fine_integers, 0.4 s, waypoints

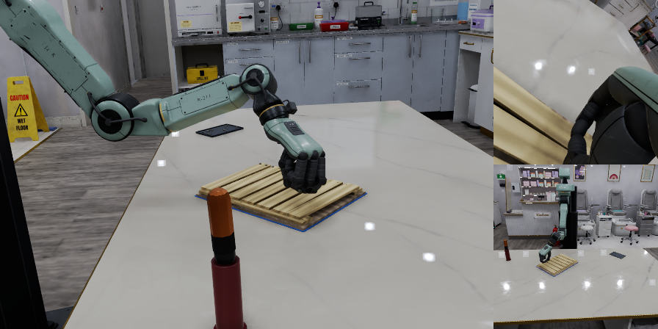R 746 -23 46, -5 -13 -99, 82 -58 4, 0, tips 22 48 128, 25 64 130, 8 53 80, -13 50 71. Base. Camera 870 -999 445, -23 92 -32, 97 22 -5
74645,-2266,4579,27045,13932,-1616,0,2223,4817,12794,2506,6366,13015,832,5268,7989,-1343,5030,7111,0,0,0

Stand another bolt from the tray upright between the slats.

74929,-1868,4307,27031,13942,-1609,0,2243,4947,12729,2532,6241,12960,831,5270,7979,-1340,4958,7129,2,0,-1
